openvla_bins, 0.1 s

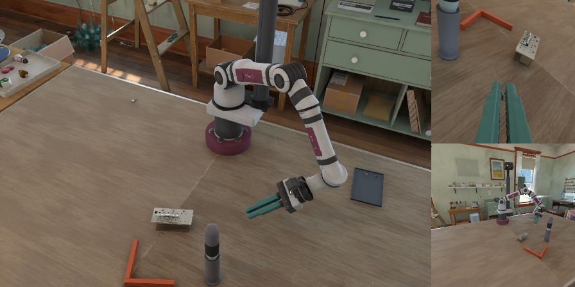R 99 192 1070, -85 44 29, -23 -81 54, 6. Camera 1718, -1 -75 -67

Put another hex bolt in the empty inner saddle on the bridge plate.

110 129 127 119 127 142 1
